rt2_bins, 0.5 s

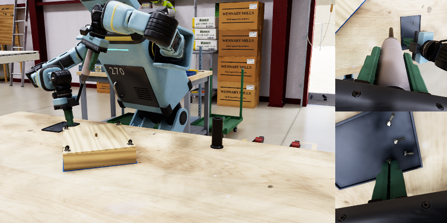R 353 -118 777, -3 17 -99, -99 -16 0, 1. L 372 54 1049, 18 -29 -94, -4 -96 29, 33. Base. Camera 1254 1145 1168, -77 -60 -22, -61 79 -1

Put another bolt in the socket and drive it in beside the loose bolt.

0 129 129 139 128 130 125 255 128 128 128 128 128 128 254 128 128 128
